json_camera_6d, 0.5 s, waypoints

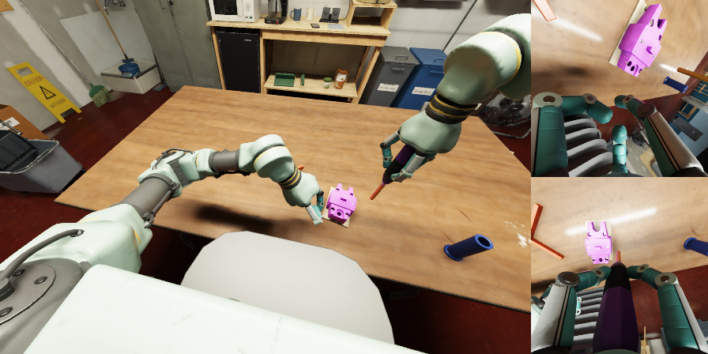R 323 -18 434, 2 63 78, 55 64 -53, 26, tips 0 -22 146, 18 9 146, -19 10 146. L 152 90 512, 60 56 57, 65 -76 6, 9, tips 0 0 146, 16 -10 109, -16 -10 109. Base. Camera 566, 0 -63 -78
{"right": {"position": [0.323, -0.018, 0.434], "rotation": [0.835, -0.439, 0.332, 0.550, 0.643, -0.533], "gripper": 0.026, "thumb": [0.000, -0.022, 0.146], "index": [0.018, 0.009, 0.146], "middle": [-0.019, 0.010, 0.146]}, "left": {"position": [0.152, 0.090, 0.512], "rotation": [-0.462, -0.335, 0.821, 0.652, -0.756, 0.058], "gripper": 0.009, "thumb": [0.000, 0.000, 0.146], "index": [0.016, -0.010, 0.109], "middle": [-0.016, -0.010, 0.109]}, "base": [0.000, 0.000, 0.000]}

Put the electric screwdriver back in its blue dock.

{"right": {"position": [0.331, -0.023, 0.422], "rotation": [0.835, -0.441, 0.329, 0.550, 0.647, -0.528], "gripper": 0.011, "thumb": [-0.001, 0.009, 0.127], "index": [-0.005, -0.011, 0.129], "middle": [0.009, -0.014, 0.123]}, "left": {"position": [0.142, 0.076, 0.500], "rotation": [-0.459, -0.355, 0.814, 0.668, -0.742, 0.054], "gripper": 0.010, "thumb": [0.000, 0.000, 0.146], "index": [0.016, -0.009, 0.109], "middle": [-0.016, -0.009, 0.110]}, "base": [0.000, 0.000, 0.000]}
